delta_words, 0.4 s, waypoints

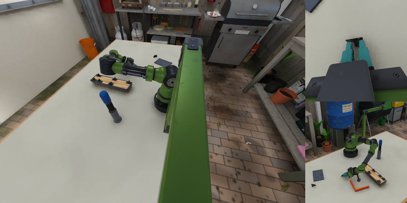R -115 511 750, 76 64 11, 14 1 -99, 15. Camera 540, 0 78 62, 100 0 0

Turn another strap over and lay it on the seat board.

R right 6 down 7 away 1 tipaway 0 close 15
